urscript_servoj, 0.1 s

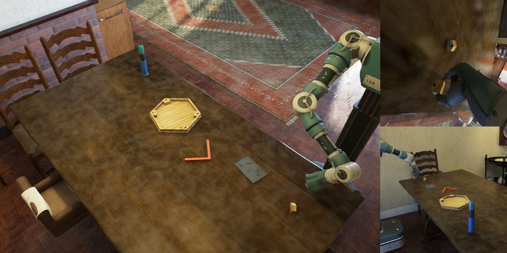R joints 60 3 -93 70 49 -106 68, 451 19 839, -54 -48 -69, 84 -27 -48, 22, tips 15 21 124, 15 71 125, 6 45 63, -10 43 56, -22 42 50. Torso joints 791. Base. Camera 1361 221 2011, -46 -52 -72, -73 68 -2
servoj([1.0464, 0.0451, -1.6316, 1.2228, 0.8478, -1.8480, 1.1882])
rq_move(196)
set_thumb([0.015, 0.021, 0.124])
set_index([0.015, 0.071, 0.125])
set_middle([0.006, 0.045, 0.063])
set_ring([-0.010, 0.043, 0.056])
set_little([-0.022, 0.042, 0.050])
set_torso([0.791])
set_base([0.000, 0.000, 0.0000])

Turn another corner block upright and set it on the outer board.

servoj([1.0484, 0.1298, -1.5774, 1.2990, 0.8236, -1.7609, 1.2395])
rq_move(237)
set_thumb([0.015, 0.030, 0.122])
set_index([0.016, 0.061, 0.123])
set_middle([0.006, 0.044, 0.063])
set_ring([-0.010, 0.043, 0.055])
set_little([-0.021, 0.041, 0.051])
